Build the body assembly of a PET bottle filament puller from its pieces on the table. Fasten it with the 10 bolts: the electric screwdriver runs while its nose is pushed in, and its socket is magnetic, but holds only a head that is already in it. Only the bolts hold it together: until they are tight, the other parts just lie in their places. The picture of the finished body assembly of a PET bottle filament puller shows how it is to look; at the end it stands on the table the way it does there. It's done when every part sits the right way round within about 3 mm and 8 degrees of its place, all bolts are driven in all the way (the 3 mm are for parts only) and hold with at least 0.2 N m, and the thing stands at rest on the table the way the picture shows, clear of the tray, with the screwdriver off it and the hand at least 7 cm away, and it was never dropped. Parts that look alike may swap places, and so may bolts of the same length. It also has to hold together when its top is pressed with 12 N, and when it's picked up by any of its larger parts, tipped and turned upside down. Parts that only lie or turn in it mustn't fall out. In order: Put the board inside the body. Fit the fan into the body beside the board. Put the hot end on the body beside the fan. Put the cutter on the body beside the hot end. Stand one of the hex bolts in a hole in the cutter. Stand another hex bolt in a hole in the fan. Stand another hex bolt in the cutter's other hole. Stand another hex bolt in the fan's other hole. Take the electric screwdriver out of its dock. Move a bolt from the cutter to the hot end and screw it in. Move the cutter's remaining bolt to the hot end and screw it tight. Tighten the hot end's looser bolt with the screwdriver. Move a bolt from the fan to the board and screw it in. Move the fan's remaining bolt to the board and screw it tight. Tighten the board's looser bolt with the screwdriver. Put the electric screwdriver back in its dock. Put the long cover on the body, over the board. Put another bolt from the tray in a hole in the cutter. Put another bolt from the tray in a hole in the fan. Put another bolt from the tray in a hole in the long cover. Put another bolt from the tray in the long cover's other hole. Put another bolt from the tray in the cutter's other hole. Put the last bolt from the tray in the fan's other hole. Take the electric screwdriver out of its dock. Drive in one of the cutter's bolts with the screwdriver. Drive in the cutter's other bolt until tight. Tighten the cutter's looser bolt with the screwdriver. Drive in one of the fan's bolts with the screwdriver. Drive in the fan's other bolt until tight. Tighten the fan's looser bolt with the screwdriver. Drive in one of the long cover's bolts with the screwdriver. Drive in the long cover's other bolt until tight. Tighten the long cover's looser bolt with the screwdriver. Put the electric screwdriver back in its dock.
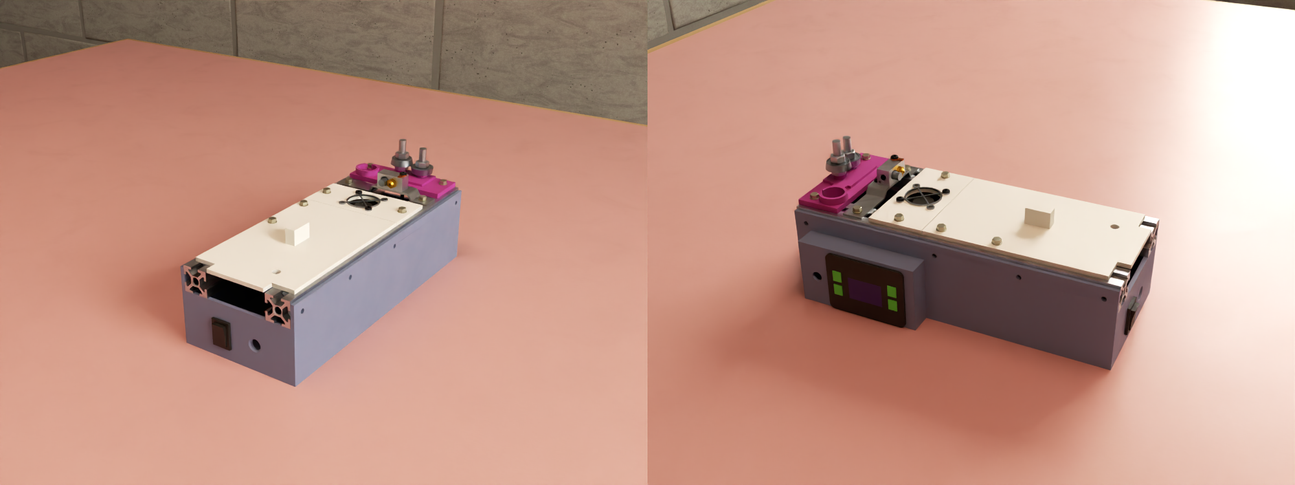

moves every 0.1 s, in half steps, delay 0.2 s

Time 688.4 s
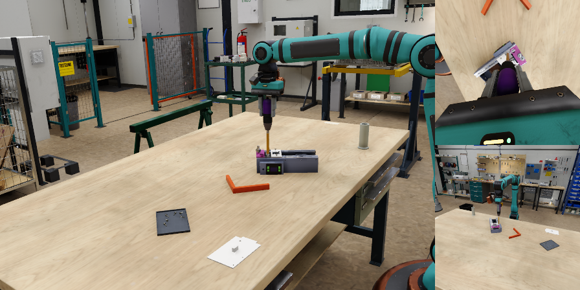C517 R540592634499600498411500545035

hold
hold
hold
hold
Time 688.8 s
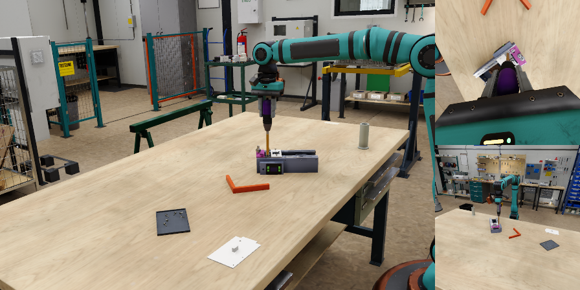C517 R540593634499600498411500545035

hold
hold
hold
hold
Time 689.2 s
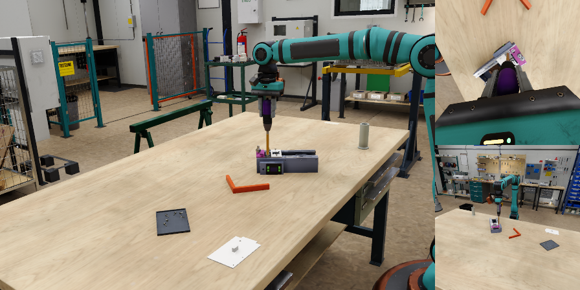C517 R540593634499600498411500545035

hold
hold
hold
hold
hold
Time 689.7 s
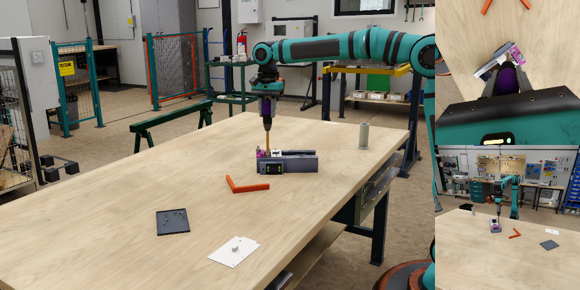C517 R540593634499600498411500545035

R501498497
R501500497
R501502497
hold
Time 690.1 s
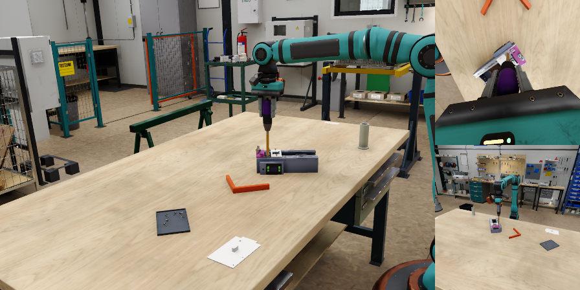C517 R540593634499600498411500545035

R501500497
hold
hold
R502500499
hold
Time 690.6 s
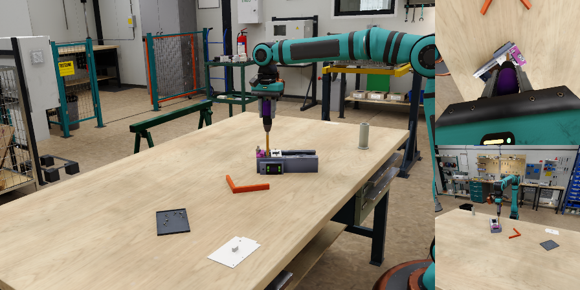C517 R539593634499600498411500545035

hold
hold
hold
hold
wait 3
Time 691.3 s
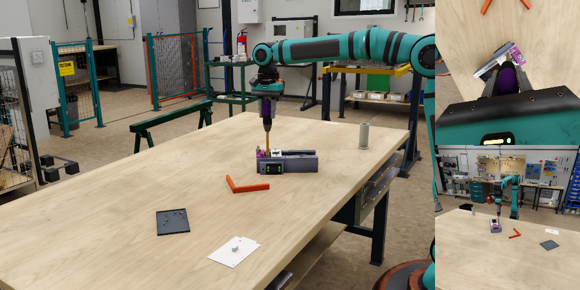C517 R539593634499600498411500545035

hold
hold
R501498497
R503496496
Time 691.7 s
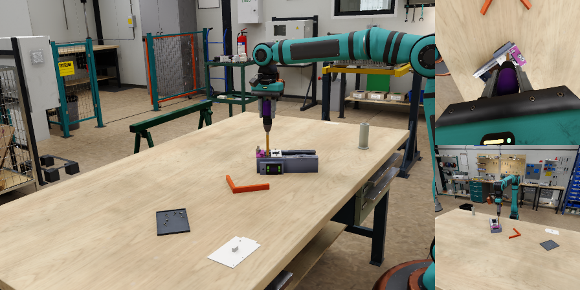C517 R539593634499600498411500545035

R503494496
hold
hold
R502496499
R502498499
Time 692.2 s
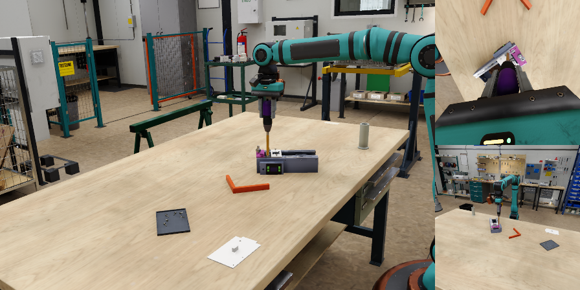C517 R540593634499600498411500545035

hold
R501498497
hold
hold
hold
